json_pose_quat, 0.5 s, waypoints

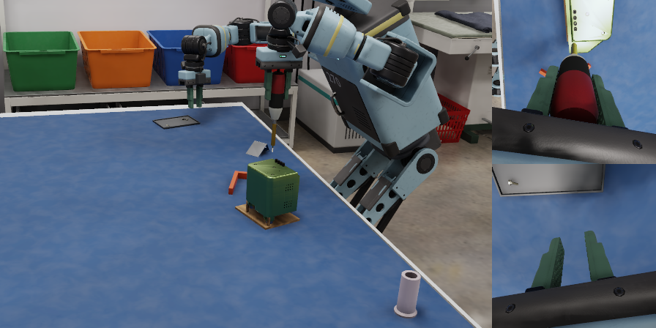R 544 -266 89, 0 15 -99, -92 -39 -6, 26. L 516 418 322, 0 -1 -100, 100 -2 0, 37. Base. Camera 1170 1995 807, -32 -87 -37, -94 33 5
{"right": {"position": [0.544, -0.266, 0.089], "rotation": [0.062, -0.833, 0.548, 0.040], "gripper": 0.026}, "left": {"position": [0.516, 0.418, 0.322], "rotation": [0.003, 0.716, 0.698, -0.001], "gripper": 0.037}, "base": [0.000, 0.000, 0.000]}

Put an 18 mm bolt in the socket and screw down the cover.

{"right": {"position": [0.548, -0.338, 0.048], "rotation": [-0.004, -0.854, 0.520, -0.002]}, "left": {"position": [0.516, 0.418, 0.323], "rotation": [0.003, 0.716, 0.698, 0.000], "gripper": 0.000}}
